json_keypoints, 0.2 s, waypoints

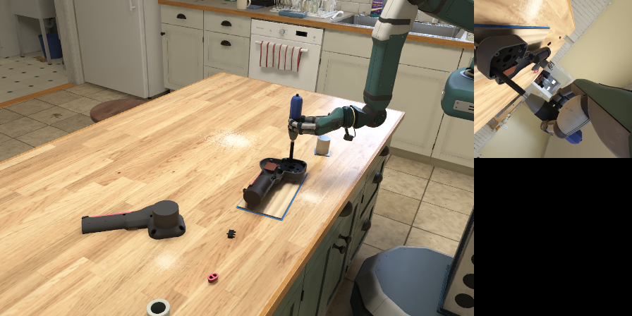R 508 364 177, 99 9 -5, -9 100 -1, 26, tips 14 26 124, 24 67 125, 6 67 125. Base. Camera 85 1429 653, 44 -76 -47, -85 -52 4
{"arm": {"points": [388.9, 353.1, 182.6, 510.4, 341.3, 176.8, 506.1, 387.1, 176.2], "thumb": [14.5, 26.2, 124.2], "index": [23.5, 67.0, 125.5], "middle": [6.1, 67.4, 125.5]}, "base": [0.0, 0.0, 0.000]}

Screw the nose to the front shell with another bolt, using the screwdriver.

{"arm": {"points": [388.0, 353.2, 179.0, 508.3, 354.1, 173.0, 506.4, 374.1, 172.7], "thumb": [20.3, 56.2, 113.2], "index": [22.0, 50.8, 120.4], "middle": [5.3, 51.9, 119.4]}, "base": [-0.1, 0.0, 0.001]}
